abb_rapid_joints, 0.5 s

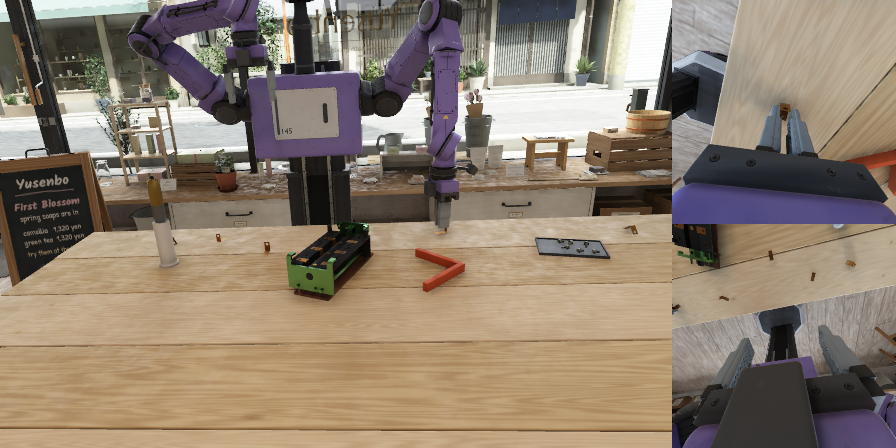R joints 149 38 72 112 101 115 -149, 344 -102 377, -1 1 -100, -1 -100 -1, 94. L joints 150 27 -15 125 -32 -26 -60, 372 377 32, 0 0 -100, 97 25 0, 13. Torso joints 680. Base. Camera 1550 196 475, -93 -8 -35, -6 100 -6
T_ROB_R: MoveAbsJ [149.0,38.3,72.3,112.4,101.2,114.7,-149.3], vmax, fine, tool0;
T_ROB_R: g_MoveTo 94.0;
T_ROB_L: MoveAbsJ [149.8,26.7,-15.5,125.0,-32.3,-26.0,-59.9], vmax, fine, tool0;
T_ROB_L: g_MoveTo 13.4;
Set_torso [680.0];
Set_base [0.0,0.0,0.0];

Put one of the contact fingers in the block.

T_ROB_R: MoveAbsJ [138.8,38.0,74.7,110.9,105.7,97.7,-130.3], vmax, fine, tool0;
T_ROB_R: g_MoveTo 26.0;
T_ROB_L: MoveAbsJ [160.0,31.0,-16.0,123.7,-15.1,-34.8,-48.4], vmax, fine, tool0;
T_ROB_L: g_MoveTo 10.9;
